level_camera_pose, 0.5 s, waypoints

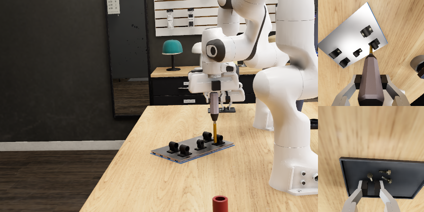R 338 583 2497, 0 100 -1, -100 0 3, 12. L 202 395 1854, 0 100 1, 99 0 13, 33. Camera 600, -1 22 98, 100 5 0
R584646874500600499400500503012 L551599714500600501599500513033

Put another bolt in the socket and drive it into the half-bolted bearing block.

R584646873 L551599714500600501599500513023
